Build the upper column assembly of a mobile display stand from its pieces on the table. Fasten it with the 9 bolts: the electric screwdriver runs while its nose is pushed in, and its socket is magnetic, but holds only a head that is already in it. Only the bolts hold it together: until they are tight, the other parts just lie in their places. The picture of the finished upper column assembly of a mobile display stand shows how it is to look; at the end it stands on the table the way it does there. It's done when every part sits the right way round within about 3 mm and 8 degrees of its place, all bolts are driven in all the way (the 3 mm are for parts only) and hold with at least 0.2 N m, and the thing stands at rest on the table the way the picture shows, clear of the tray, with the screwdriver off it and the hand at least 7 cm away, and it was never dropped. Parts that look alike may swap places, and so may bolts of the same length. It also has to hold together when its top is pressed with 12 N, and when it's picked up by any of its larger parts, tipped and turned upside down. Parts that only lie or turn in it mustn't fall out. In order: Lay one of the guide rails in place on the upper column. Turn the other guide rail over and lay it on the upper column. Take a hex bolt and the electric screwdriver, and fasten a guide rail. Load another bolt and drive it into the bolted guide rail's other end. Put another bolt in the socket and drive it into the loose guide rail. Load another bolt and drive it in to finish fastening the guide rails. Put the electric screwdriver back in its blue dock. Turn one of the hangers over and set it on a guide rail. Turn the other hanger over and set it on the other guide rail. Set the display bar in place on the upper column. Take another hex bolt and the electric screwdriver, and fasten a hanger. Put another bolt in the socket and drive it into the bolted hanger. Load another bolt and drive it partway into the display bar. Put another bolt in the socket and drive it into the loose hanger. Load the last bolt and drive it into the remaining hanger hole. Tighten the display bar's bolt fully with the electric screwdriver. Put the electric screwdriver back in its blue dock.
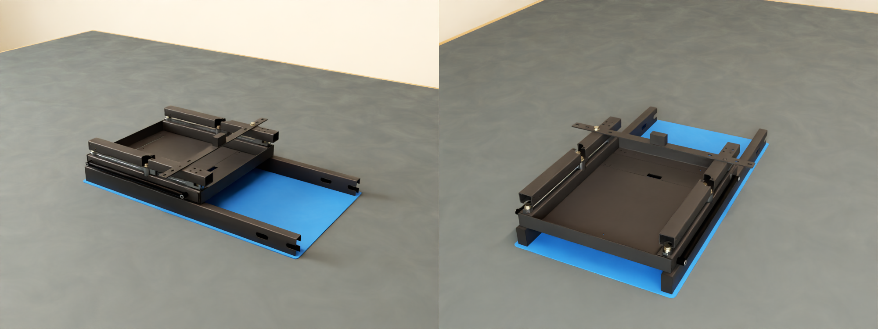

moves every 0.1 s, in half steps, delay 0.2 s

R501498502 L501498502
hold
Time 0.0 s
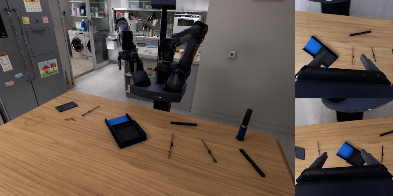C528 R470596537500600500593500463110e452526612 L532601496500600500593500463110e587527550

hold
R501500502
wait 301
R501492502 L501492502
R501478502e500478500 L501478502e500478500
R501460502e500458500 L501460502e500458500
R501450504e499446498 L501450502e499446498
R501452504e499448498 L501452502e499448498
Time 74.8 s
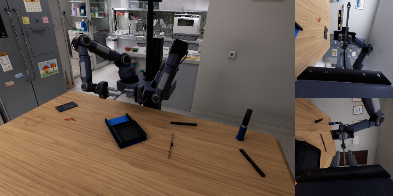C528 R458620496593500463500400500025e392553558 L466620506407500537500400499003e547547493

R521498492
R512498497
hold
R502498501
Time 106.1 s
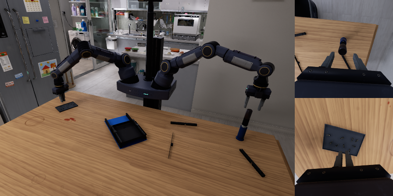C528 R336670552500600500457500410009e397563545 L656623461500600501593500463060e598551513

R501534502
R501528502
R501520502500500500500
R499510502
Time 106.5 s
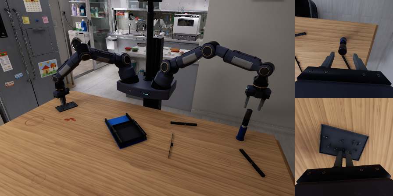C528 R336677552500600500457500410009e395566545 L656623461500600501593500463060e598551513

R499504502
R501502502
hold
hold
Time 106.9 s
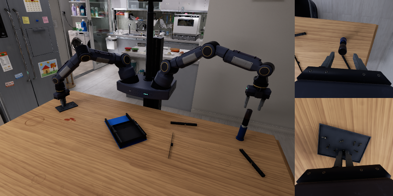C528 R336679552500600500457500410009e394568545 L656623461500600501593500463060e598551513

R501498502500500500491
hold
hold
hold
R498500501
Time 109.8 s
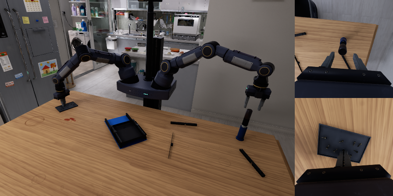C528 R336679552500600500457500410002e394568545 L656623461500600501593500463060e598551513

R508458498499500496500
R522454490496500493500
R542462480494500485509e516470500
R564474470492498477500
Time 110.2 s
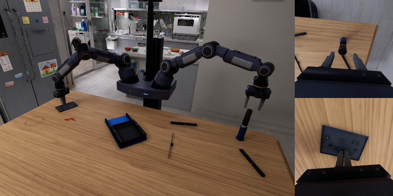C528 R337674552501600500457500410002e396565545 L656623461500600501593500463060e598551513

R583484461488498470500
R595490455484498465500
R597490455484498465500e508488500
R597488455486498464500
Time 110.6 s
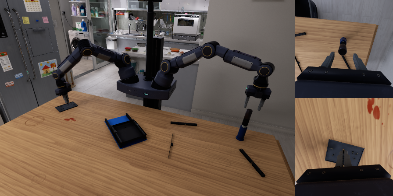C528 R349668546515599494457501410002e399558546 L656623461500600501593500463060e598551513

R597486455486498464500
R596484457484498465500
R598484456484500465500
R595484455486500464500e503500497
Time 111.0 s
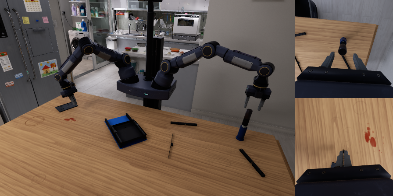C528 R369666536539591485459502409002e400556546 L656623461500600501593500463060e598551513

R593484454486498464500
R593484454484498465500
R592482456485500467500
R594480456484500465500e502512491
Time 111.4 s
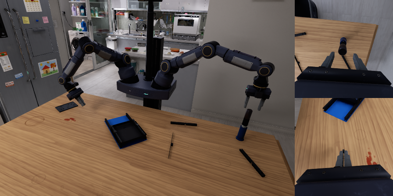C528 R390662526560576476461503408002e401555546 L656623461500600501593501463060e598551513

R593480454484498465500
R593482454484498465500
R589482455485500467500
R591482454482500465500e499528482
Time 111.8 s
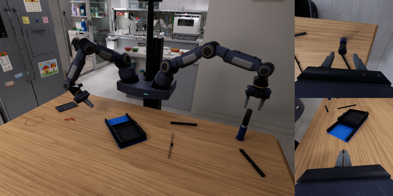C528 R411658515578554469462502407002e401558544 L656623461500600501593501463060e598551513

R593480454482500465500
R590482457485500467500
R585482462487500468500
R574482469488500472500
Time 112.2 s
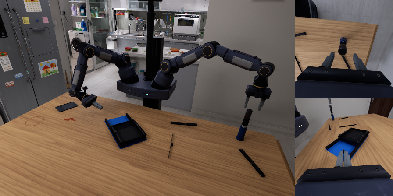C528 R428655506588533465463500407002e401563541 L656623461500600501593500463060e599550513

R554486477490500480500
R534492487492500488500e509518487
hold
R502498501
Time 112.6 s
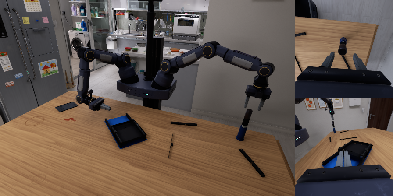C528 R444652499592511463463500407002e401570537 L656623461500600501593501463060e598551513

hold
hold
hold
hold
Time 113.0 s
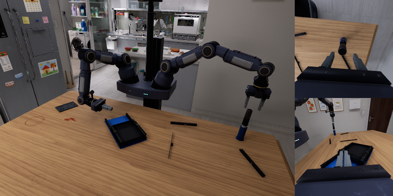C528 R445651498592510463463499407002e402570537 L656623461500600501593501463060e598551513

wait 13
L497500505
L498506507
L496516509
L496528509
L496538509
L496546507
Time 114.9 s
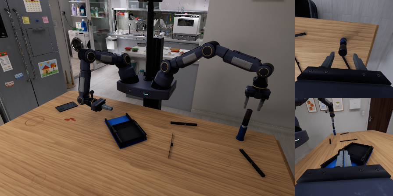C528 R445651498592510463463499407002e402570537 L655626462500600501593501463060e598550513

L497548505
L497550503
L499550502
L499546502
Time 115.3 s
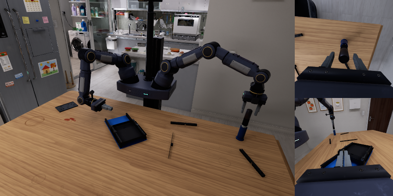C528 R445651498592510463463499407002e402570537 L655635463500600501593501463060e599553512

L499536502
L499524502
L499514502
hold
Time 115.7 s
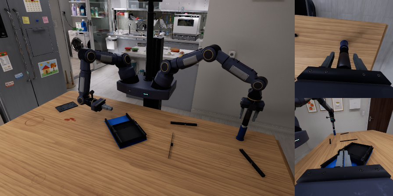C528 R445651498592510463463499407002e402570537 L655644463500600501593501463060e600556511

hold
hold
L499496502498500501460
L499498502498500501460
L501498502499500498460
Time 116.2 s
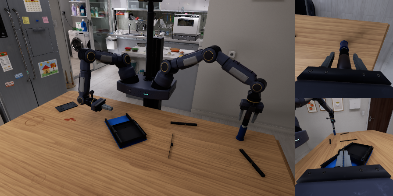C528 R445651498592510463463499407002e402570537 L655646463500600501593501463060e601557511

hold
L499496502500500500500
L499496502500500500460
L499498502500500500468
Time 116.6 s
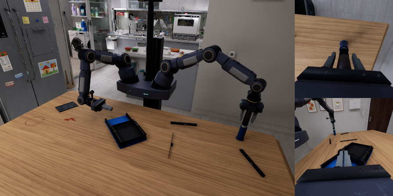C528 R445651498592510463463499407002e402570537 L655646463500600500593500463045e601556511

hold
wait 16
L499490502
L499478502
L499458502
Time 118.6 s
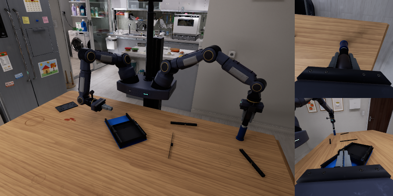C528 R445651498592510463463499407002e402570537 L655646463500600500593500463032e601556511

L501438502
L501424502
L501416502
L495418504
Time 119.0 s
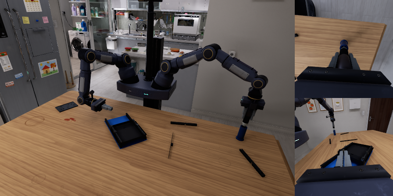C528 R445651498592510463463499407002e402570537 L655639463500600500593500463032e600553512

L489422505
L471436506
L446456509
L423474513
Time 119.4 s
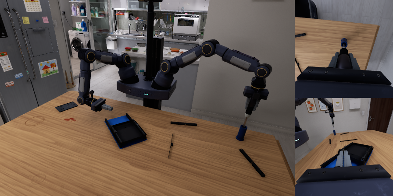C528 R445651498592510463463499407002e402570537 L654623463500600500593500463032e597547515

L406486520
L396490522
L396490520
L396488520
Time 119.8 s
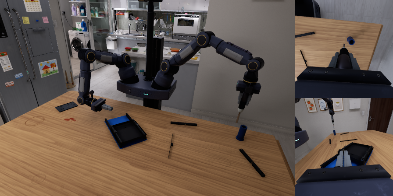C528 R445651498592510463463499407002e402570537 L640617465501600500593500463032e589535520

L398490520
L398492520
L397492518
L393492519
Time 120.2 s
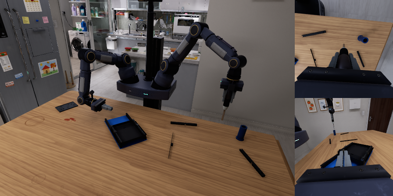C528 R445651498592510463463499407002e402570537 L618616469501600500593499463032e580525530

L396490520
L396490520
L395492518
L395494518
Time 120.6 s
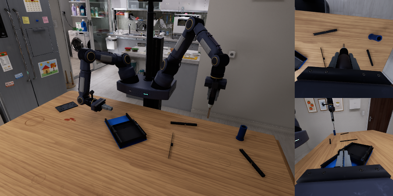C528 R445651498592510463463499407002e402570537 L597615472501600500593499463032e575519538

L397492518
L395490518
L396488520
L396490520
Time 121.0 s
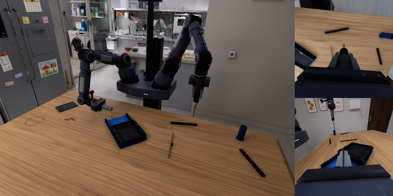C528 R445651498592510463463499407002e402570537 L573614476501600500593499463032e573516545

L397492518
L397492518
L397492518
L401492519
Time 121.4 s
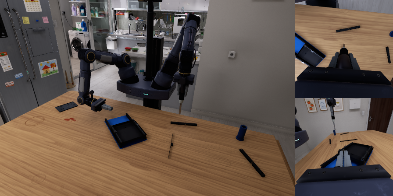C528 R445651498592510463463499407002e402570537 L554613479501600500593499463032e572516546

L398494520
L398494520
L396494520
L394494521
